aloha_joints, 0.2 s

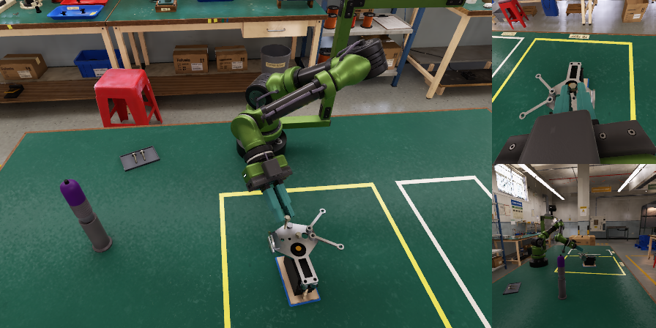R joints -58 58 -92 144 93 106 -152, 407 -9 155, 81 29 -50, 35 -94 2, 14. Camera 801 -128 683, -73 7 -68, 9 100 0
[-1.010, 1.014, -1.612, 2.509, 1.618, 1.851, -2.644, 0.14]

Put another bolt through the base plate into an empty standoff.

[-0.976, 1.047, -1.491, 2.515, 1.736, 1.879, -2.710, 0.00]
